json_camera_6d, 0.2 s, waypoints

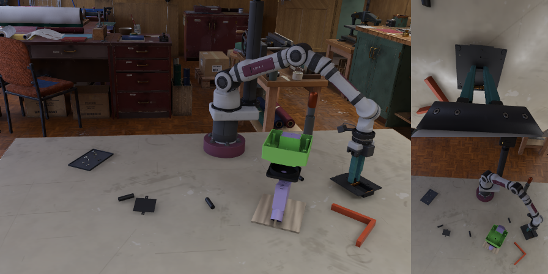R 502 139 1289, -3 92 40, 88 -17 45, 17. Camera 674, 3 -91 -40
{"arm": {"position": [0.502, 0.139, 1.289], "rotation": [-0.481, -0.364, 0.798, 0.876, -0.171, 0.451], "gripper": 0.017}}

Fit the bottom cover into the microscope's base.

{"arm": {"position": [0.493, 0.115, 1.268], "rotation": [-0.497, -0.355, 0.792, 0.868, -0.174, 0.466], "gripper": 0.009}}
